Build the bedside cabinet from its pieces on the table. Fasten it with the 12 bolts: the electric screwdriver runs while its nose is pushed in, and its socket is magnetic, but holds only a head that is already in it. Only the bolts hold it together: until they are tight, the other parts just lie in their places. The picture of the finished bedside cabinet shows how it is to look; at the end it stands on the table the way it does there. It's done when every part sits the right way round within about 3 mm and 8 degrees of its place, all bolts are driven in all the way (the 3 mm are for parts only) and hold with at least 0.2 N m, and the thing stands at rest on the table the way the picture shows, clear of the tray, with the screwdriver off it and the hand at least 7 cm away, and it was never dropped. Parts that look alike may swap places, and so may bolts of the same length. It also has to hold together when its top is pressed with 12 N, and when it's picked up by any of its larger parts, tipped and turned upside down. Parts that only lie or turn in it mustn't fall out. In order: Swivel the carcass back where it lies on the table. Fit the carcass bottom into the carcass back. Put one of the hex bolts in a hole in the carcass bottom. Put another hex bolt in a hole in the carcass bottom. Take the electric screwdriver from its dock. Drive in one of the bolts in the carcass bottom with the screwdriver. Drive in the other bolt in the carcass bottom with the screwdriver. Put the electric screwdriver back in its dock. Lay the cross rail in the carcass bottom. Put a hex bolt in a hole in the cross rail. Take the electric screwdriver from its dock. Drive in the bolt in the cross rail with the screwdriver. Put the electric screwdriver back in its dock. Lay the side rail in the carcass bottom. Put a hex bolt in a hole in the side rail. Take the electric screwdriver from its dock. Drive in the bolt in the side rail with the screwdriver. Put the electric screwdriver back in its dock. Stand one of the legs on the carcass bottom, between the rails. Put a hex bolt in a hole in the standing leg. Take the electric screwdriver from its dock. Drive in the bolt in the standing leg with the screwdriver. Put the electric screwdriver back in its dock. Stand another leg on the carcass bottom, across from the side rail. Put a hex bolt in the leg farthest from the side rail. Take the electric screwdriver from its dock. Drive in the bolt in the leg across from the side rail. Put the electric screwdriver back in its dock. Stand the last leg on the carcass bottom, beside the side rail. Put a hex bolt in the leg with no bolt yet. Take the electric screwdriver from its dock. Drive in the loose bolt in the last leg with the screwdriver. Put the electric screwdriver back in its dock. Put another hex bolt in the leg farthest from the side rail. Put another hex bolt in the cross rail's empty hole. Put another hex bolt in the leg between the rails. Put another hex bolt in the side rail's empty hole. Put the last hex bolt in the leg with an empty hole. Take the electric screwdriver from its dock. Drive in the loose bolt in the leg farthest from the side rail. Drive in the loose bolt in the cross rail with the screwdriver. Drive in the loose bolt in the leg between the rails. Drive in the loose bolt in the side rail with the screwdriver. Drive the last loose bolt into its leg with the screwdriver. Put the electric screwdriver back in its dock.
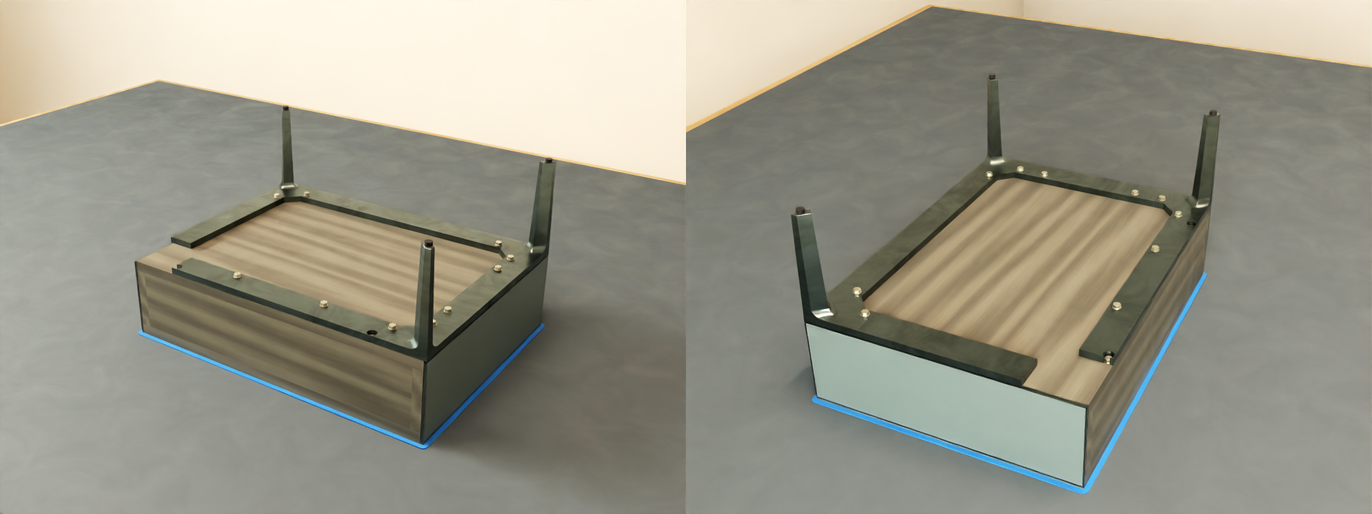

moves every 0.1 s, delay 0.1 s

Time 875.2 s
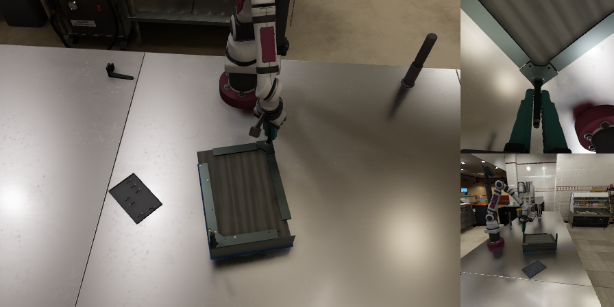C557 R531750425511598515419500558011

R499502499
R500502500
hold
hold
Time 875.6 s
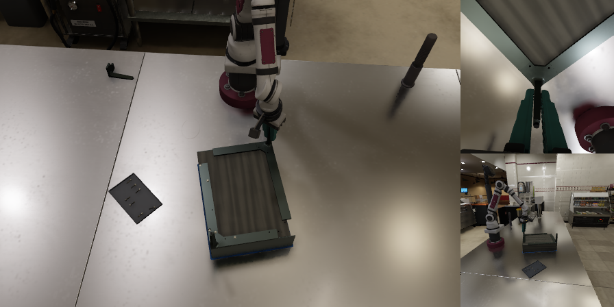C557 R531750424511598515419500558011

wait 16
R500500500500500500514
R501500500
hold
hold
R500499500
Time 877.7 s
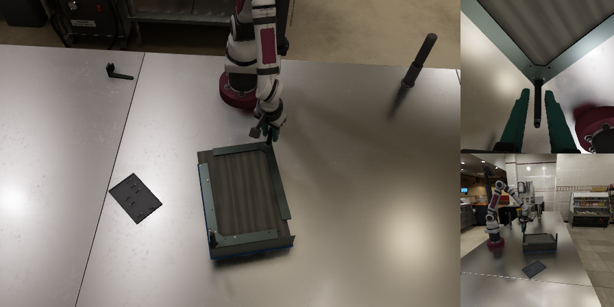C557 R531750424510598514419500558025

hold
hold
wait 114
R499497500
R499494500
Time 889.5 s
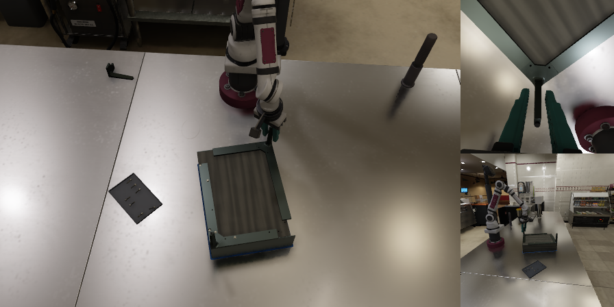C557 R531750424511598515419500558025

R498488499
R498483498
R498479496
R499476495
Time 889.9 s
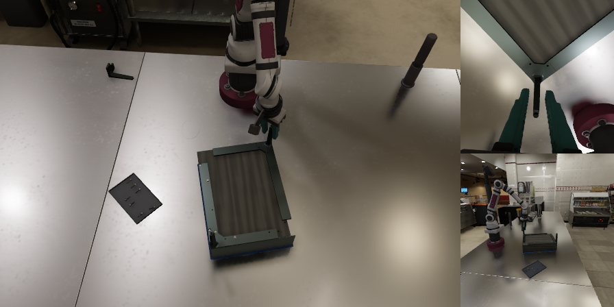C557 R530745424511598514419500558025

R499474495
R498474495500501500500
R495478494500504501500
R493483492500508502500
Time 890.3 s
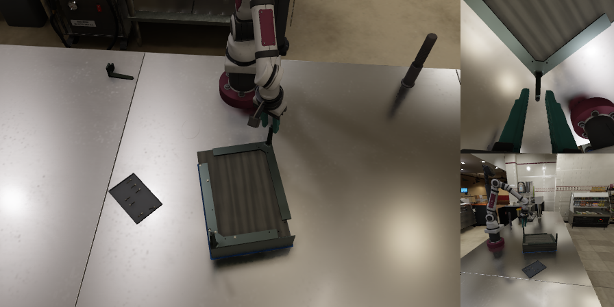C557 R529735422511598514419501559025

R490490490501512502500
R488496488500515502500
R487499486500517503500
R486501486499519503500
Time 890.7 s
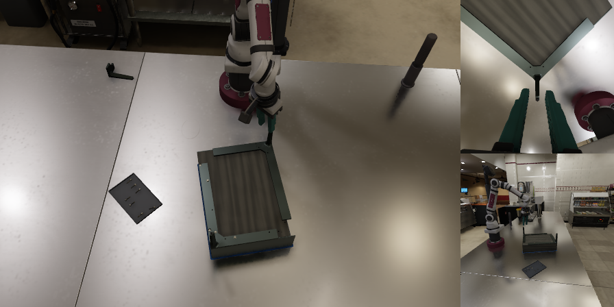C557 R525730417510599512432498573025

R486502486499519503500
R486504486499519503500
R486504486499520503500
R484504487499520503500
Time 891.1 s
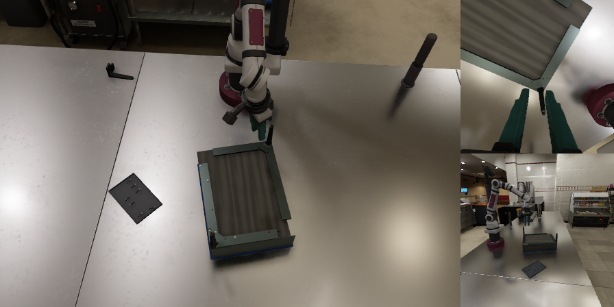C557 R519731411509599509454497589025

R484504488499519503500
R483505488499519503500
R483506488499519502500
R482506488499519502500
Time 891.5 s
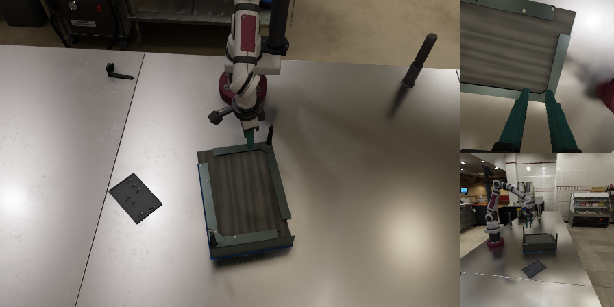C557 R512733406508600506482496598025

R482506489499519503500
R481506490499519503488
R481506490498520502500
R480506490498519502500
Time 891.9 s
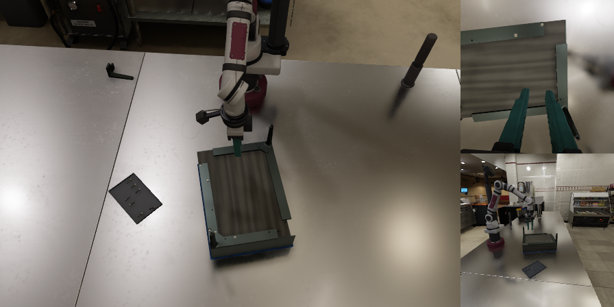C557 R504735401506600502510497599019

R480506491499519502500
R480507491499519502500
R480507491499519502500
R481507491498519502500
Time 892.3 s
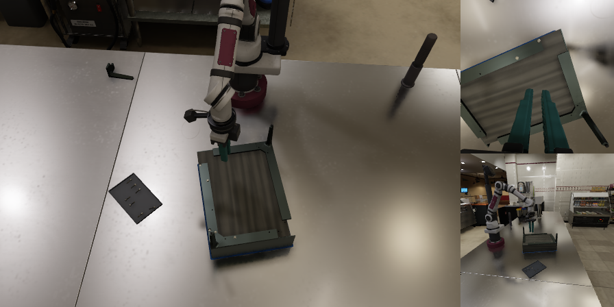C557 R497738398505600500534499594013

R481507492498520501500
R481507493498520501500
R480509494499519502500
R480510495499519502500
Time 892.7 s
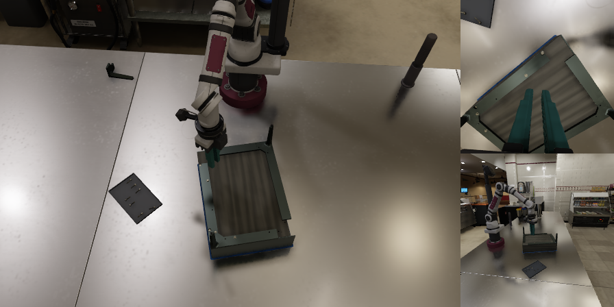C557 R489741395503600497559501580013

R479510495498519501500
R479509494498519501500
R479509494498519501500
R478509495498519501500
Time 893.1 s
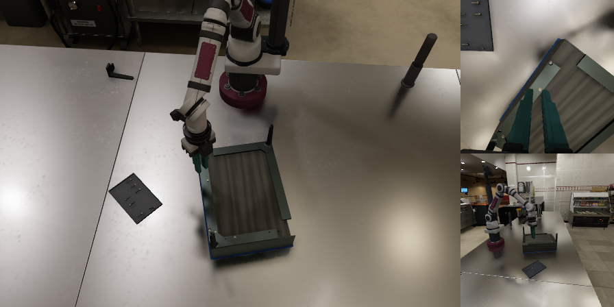C557 R480745392500600494579503561013

R478508496498520501500
R479509497498520501500
R478510497497519501500
R477510498497519501500
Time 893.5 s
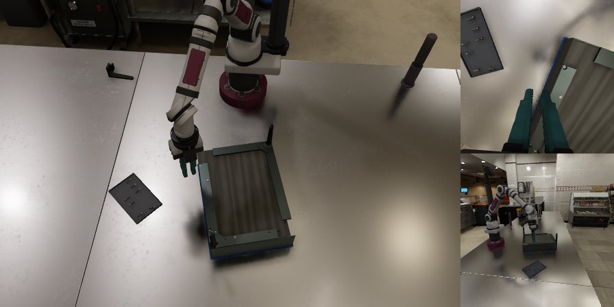C557 R470749390497600492594505533013

R477510498498519501500
R477511499498519501500
R478511499497519501500
R478510500497520500500
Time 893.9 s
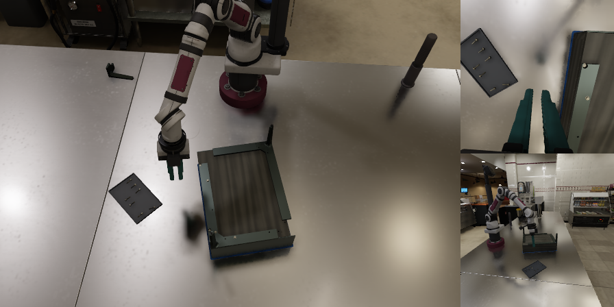C557 R461753390495599490599506509013

R478510501497520500500
R478512502497519500500
R479513502497519501500
R479514501497519501500
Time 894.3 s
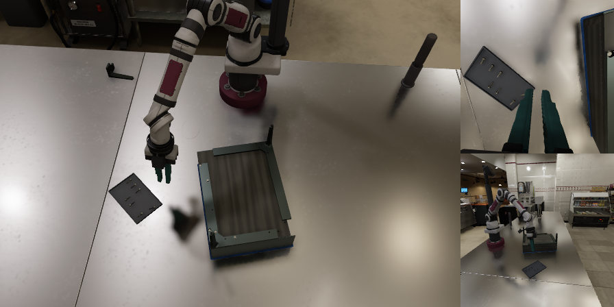C557 R452758390492599488598506480013

R478514502497519500500
R477514504497519500500
R477514504497519500500
R477515504497519500500
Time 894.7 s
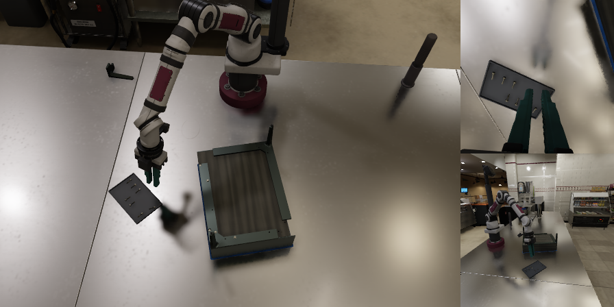C557 R442765392488598487587504451013

R480515504497518500500
R483513504497515500500
R487509503498511500500
R490506502498507501500
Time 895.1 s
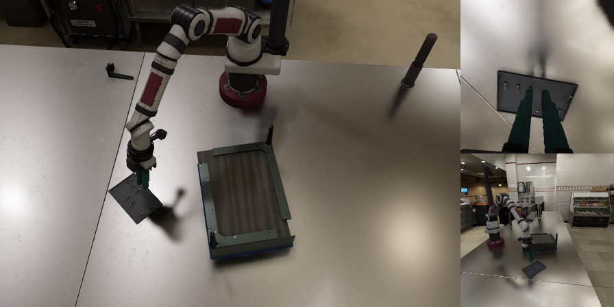C557 R433771393486598486573501431013

R495504501499504501500
hold
hold
hold
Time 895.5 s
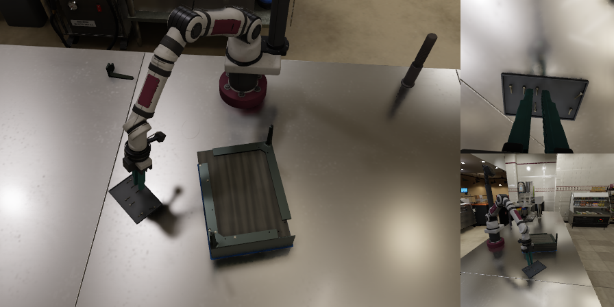C557 R432772394484598486569500427013

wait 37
R500501500
R500505500500499500500
R500509500500498500500
R500512501500498500500
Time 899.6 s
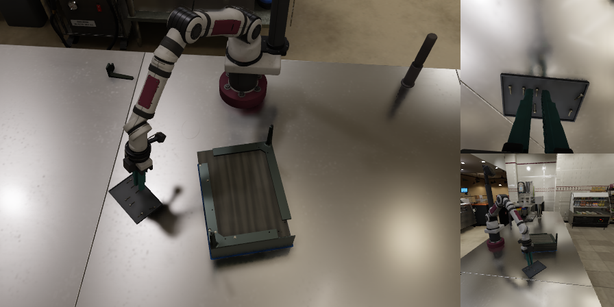C557 R432774393484598485570501429013

R500513501500498500500
R500510500
R500505500
hold
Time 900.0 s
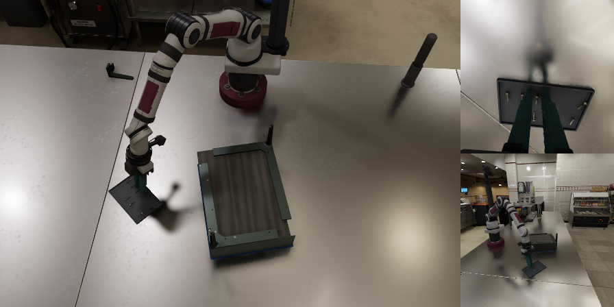C557 R432778394485598485571500430013

hold
R500502500500500500487
hold
hold
hold
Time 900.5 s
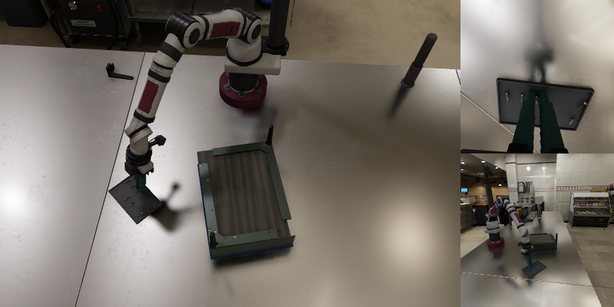C557 R432778394485598485571500430006

hold
hold
hold
hold
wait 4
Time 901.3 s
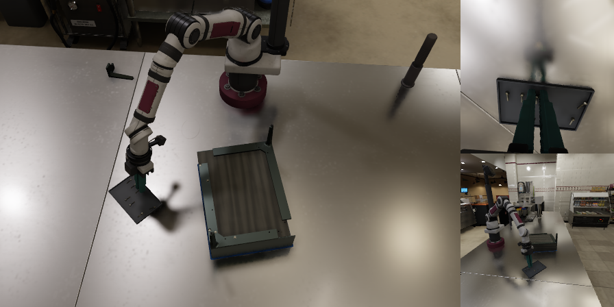C557 R432778394485598485571500430006

hold
hold
hold
hold
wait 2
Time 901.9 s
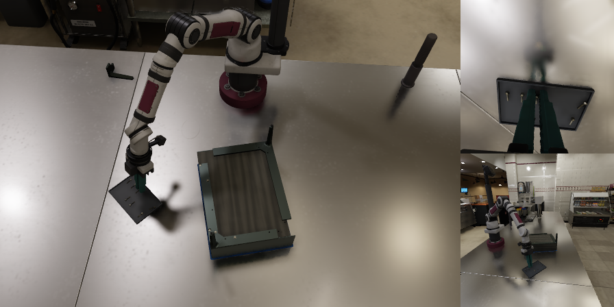C557 R432778394485598485571500430006

hold
hold
hold
hold
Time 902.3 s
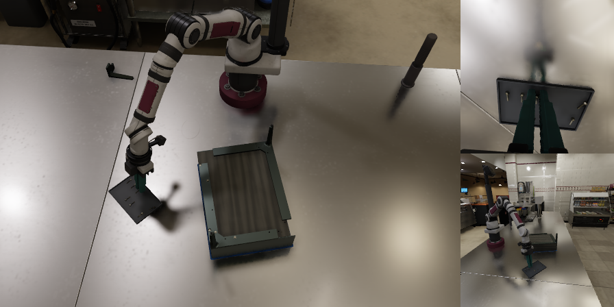C557 R432778394485598485571500430006

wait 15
R500501501
R500498501
R501494501
R504487501501500499500
R509482503503499497500
R516477506506499495500
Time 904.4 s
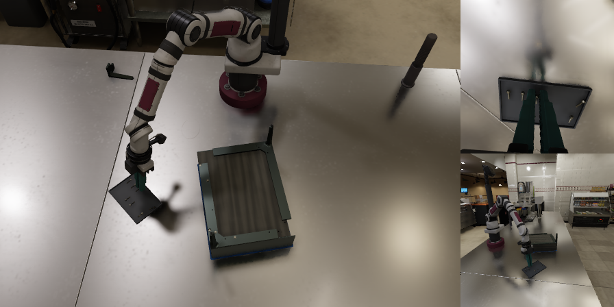C557 R433774394485598486571500430006

R524473509508499492500
R533472513510499490500
R538474516513498488500
R542478517514498486500
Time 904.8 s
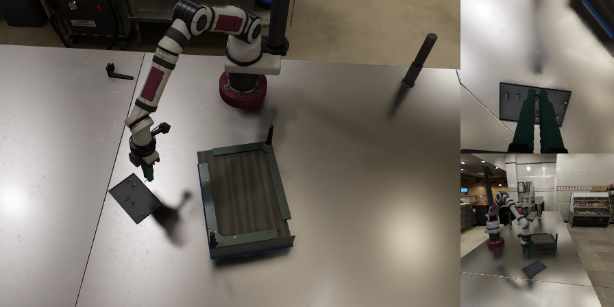C557 R444763399496600497573501431006

R544480516514498485500
R545482516514498486500
R544484517515498486500
R543485518515499485500
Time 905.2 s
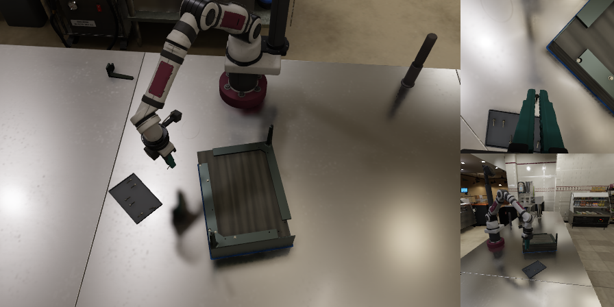C557 R459756405512598514574500433006

R542485518515499485500
R542486516514499486500
R543488514514500486500
R542488513515500486500
